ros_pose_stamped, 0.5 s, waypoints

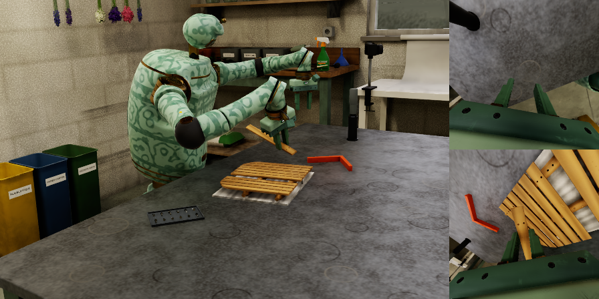R 508 -234 887, 6 43 -90, -65 -67 -37, 21. L 520 328 904, 0 0 -100, -86 -50 0, 42. Base. Camera 737 -1828 1314, -25 93 -26, 97 25 -4
right_pose: {position: {x: 0.5075, y: -0.2344, z: 0.8871}, orientation: {x: -0.912, y: 0.343, z: 0.048, w: 0.219}}
right_gripper: {position: 0.0206}
left_pose: {position: {x: 0.5197, y: 0.3285, z: 0.9039}, orientation: {x: 0.867, y: -0.498, z: -0.001, w: 0.001}}
left_gripper: {position: 0.0418}
base: {forward: 0.0000, left: 0.0000, turn_left: 0.000}

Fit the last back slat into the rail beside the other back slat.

right_pose: {position: {x: 0.5134, y: -0.3162, z: 0.8602}, orientation: {x: -0.993, y: 0.111, z: -0.037, w: 0.017}}
right_gripper: {position: 0.0162}
left_pose: {position: {x: 0.5197, y: 0.3279, z: 0.9042}, orientation: {x: 0.867, y: -0.498, z: -0.002, w: 0.000}}
base: {forward: 0.0000, left: -0.0001, turn_left: 0.000}
